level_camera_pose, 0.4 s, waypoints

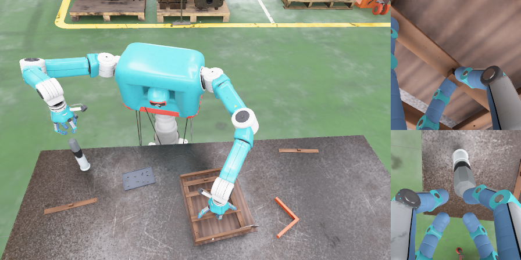R -495 833 703, 0 100 0, -53 -1 -85, 26, tips 0 -20 123, 20 0 123, 0 20 123, -20 0 123. L 137 1052 442, 0 100 0, -24 0 97, 2, tips 0 8 122, 76 0 122, 0 -7 122, -83 0 119. Base. Camera 1105, 3 76 65, 100 -4 0
R376708426500600500447499415026t500500500i500500500m500500500r500500500 L534763360500600500476500597002t500500500i500500500m500500500r500500500 B500500500

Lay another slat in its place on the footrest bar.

R376708426500600500447500415027 L534764361500600500476500597000t500489493m500517489r497500498
